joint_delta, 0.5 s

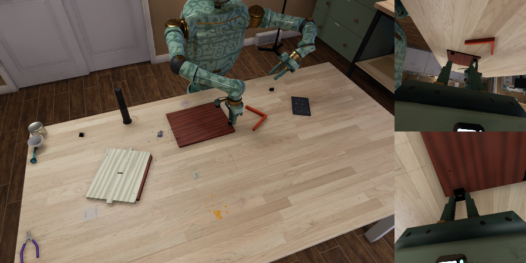R joints 102 17 -101 73 -118 93 117, 605 -91 48, 3 0 -100, -100 -2 -3, 23. L joints 83 67 -67 111 143 -77 -33, 481 194 177, 0 -75 -67, 100 0 0, 38. Torso joints 210. Base. Camera 1460 -558 1030, -64 20 -74, 32 95 -1

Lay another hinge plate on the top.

R488527499560455456559477 L500500500500500500501500 B500500500
